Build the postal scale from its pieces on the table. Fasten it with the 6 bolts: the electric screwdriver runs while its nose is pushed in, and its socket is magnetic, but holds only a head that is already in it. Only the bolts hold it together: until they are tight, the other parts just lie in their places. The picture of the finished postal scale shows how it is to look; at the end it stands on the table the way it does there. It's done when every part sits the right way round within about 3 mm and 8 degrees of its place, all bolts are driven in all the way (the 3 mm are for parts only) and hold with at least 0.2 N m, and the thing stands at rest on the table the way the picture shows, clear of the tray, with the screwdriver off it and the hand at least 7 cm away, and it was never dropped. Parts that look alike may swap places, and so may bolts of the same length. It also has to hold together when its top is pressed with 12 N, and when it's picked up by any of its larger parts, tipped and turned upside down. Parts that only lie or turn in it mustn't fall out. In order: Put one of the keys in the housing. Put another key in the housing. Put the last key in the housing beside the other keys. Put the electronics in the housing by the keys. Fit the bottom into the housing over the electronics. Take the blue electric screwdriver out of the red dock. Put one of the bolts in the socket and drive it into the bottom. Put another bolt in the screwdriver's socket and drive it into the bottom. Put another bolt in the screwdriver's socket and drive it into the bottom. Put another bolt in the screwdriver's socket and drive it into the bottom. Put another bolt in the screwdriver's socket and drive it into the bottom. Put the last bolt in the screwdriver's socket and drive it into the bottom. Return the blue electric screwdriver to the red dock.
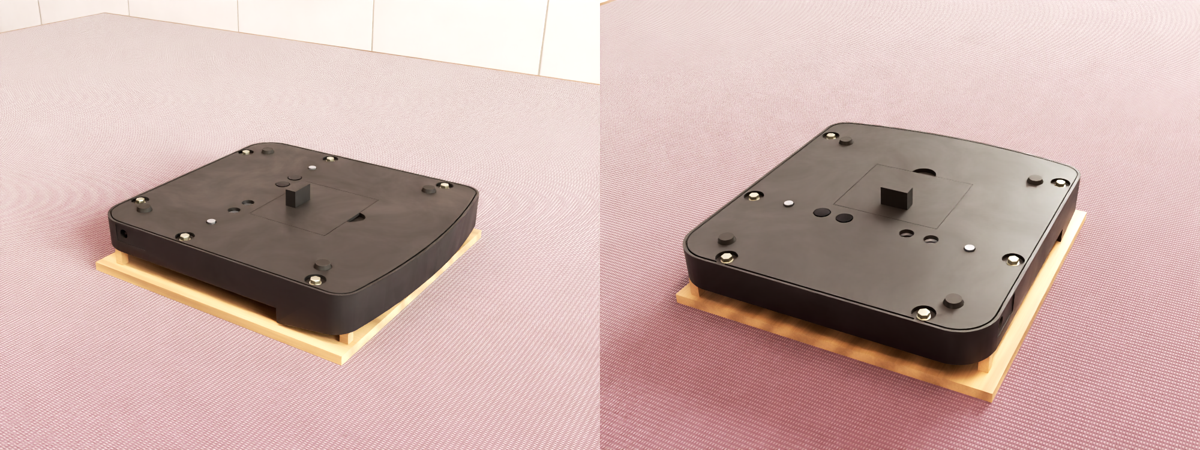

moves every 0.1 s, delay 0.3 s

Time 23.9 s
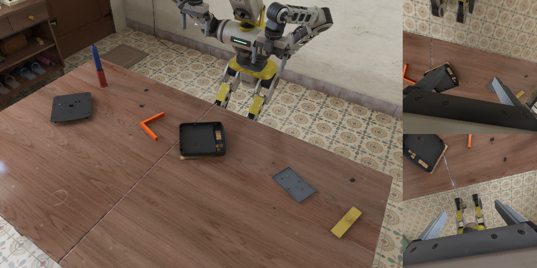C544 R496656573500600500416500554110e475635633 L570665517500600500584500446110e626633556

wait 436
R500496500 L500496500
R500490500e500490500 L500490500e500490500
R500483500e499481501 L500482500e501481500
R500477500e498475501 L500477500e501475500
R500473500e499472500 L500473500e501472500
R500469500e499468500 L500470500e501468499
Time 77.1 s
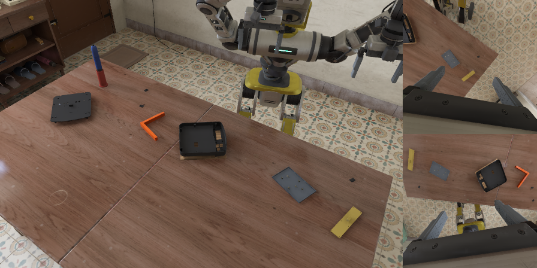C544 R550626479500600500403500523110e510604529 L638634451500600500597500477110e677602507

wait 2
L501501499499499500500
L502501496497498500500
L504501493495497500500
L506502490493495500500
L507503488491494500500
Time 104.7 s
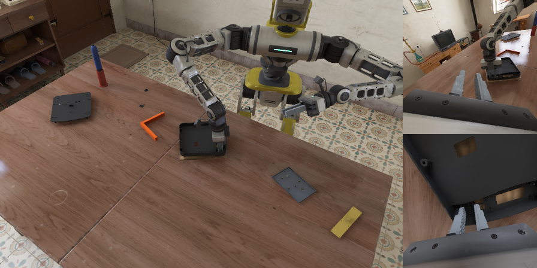C544 R525742474514599501504499600021e480653524 L580680463406522476490550586023e702666493

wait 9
R500500500500500501505
R500500500500500501503
hold
R500496500
R500490499
R500486499
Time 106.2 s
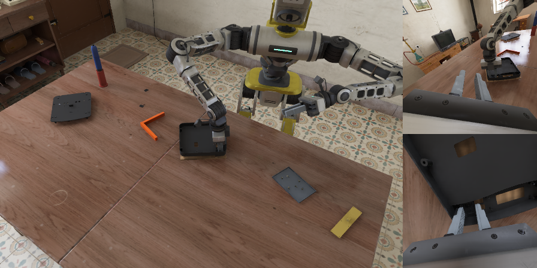C544 R525742474513599501504499600024e480653524 L580680463406522476490550586023e702666493

R500486500
R500491500
hold
hold
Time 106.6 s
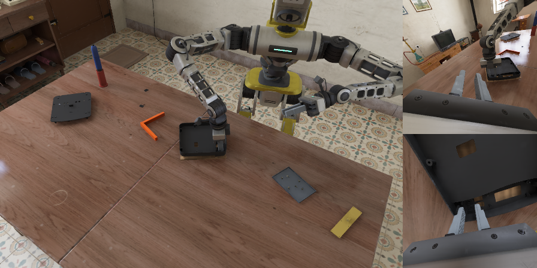C544 R525738474513599501504499600024e479650525 L580680463406522476490550586023e702666493

hold
R500500500
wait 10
R500500500500500500497
R498502501500499500508
R496505501500499500497
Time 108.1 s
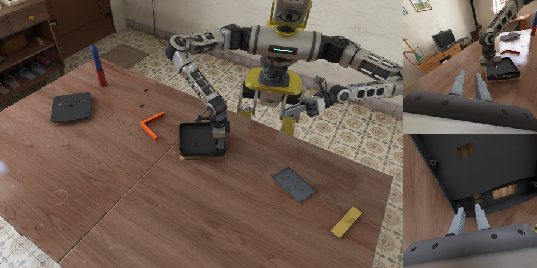C544 R525736474513599501504499600024e479650526 L580680463406522476490550586023e702666493

R495508501
R496508500500500500497
R498508500
R500509500500500500497
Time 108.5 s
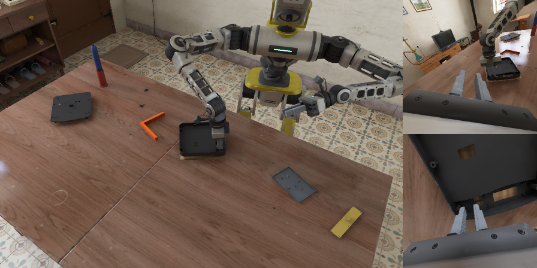C544 R524738474513599501503499600018e479651526 L580680463406522476490550586023e702666493

R500507500
R500504500499500500497
R500505500
R500505502501500500497
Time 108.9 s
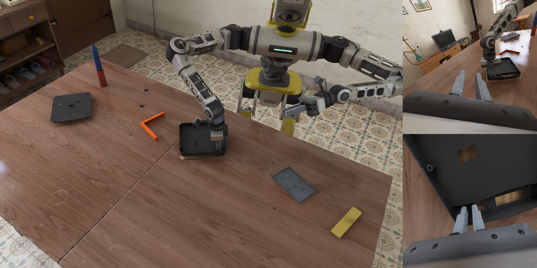C544 R523740474513599501503499600012e479653526 L580680463406522476490550586023e702666493

R501505502
R501503501
R501501499
R501501499
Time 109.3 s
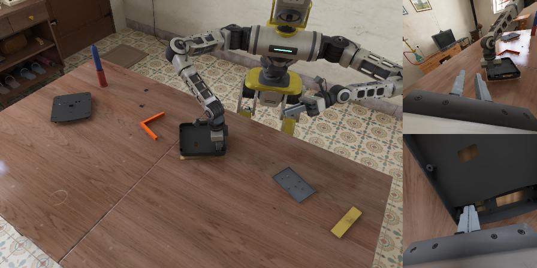C544 R523742474513599501503499600000e479653525 L580680463406522476490550586023e702666493

R501500500
R501498500500500499508
R500493500
R499489500500500500518
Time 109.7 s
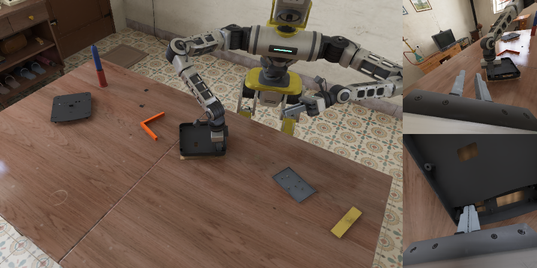C544 R524742474513599501503499600000e479653525 L580680463406522476490550586023e702666493

R501488500
R505490499
R505494500
hold
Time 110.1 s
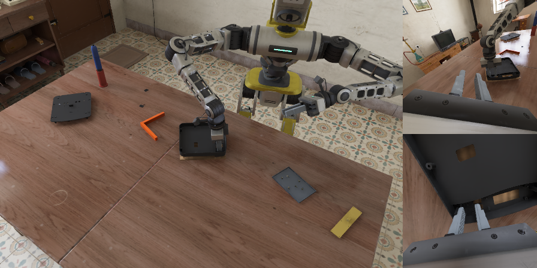C544 R524738474514599501503499600024e479652526 L580680463406522476490550586023e702666493

hold
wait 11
R500500500500501500497
R499501499500501500496
R497502499500500500508
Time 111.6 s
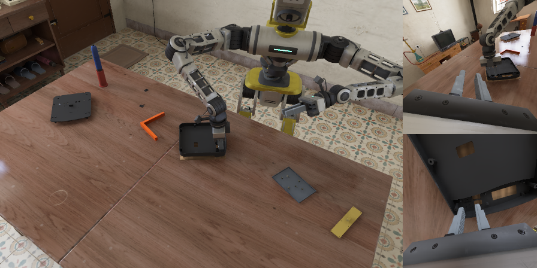C544 R525737474514599501503499600024e479651526 L580680463406522476490550586023e702666493

R496504499500500500497
R496506499
R497506499500501500500
R497506499500501500497
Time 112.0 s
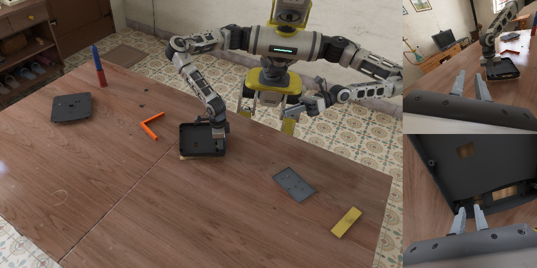C544 R524737474514599501503499600022e479651526 L580680463406522476490550586023e702666493

R498506499
R499506500500500500497
R500505500
R501505500500500500497
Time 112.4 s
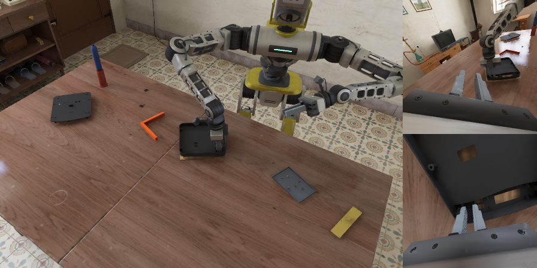C544 R523740473514599501505499600014e479653526 L580680463406522476490550586023e702666493

hold
R502506502501500500497
hold
hold
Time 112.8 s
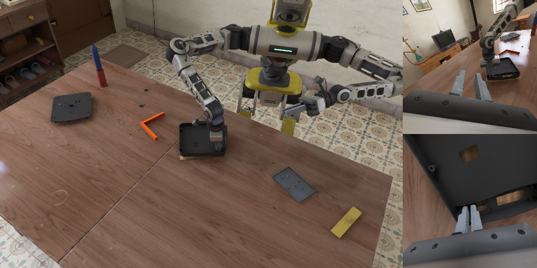C544 R523741473513599500505499600006e479653525 L580680463406522476490550586023e702666493

R501500500
R502500500
R502499500
R500497499500500500508
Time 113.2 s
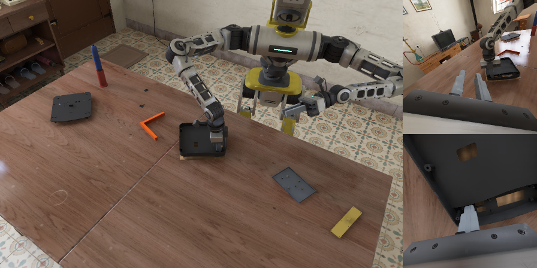C544 R523742473513599501505499600000e479654525 L580680463406522476490550586023e702666493

R499493499
R499490500499499500519
R502489502
R505490502
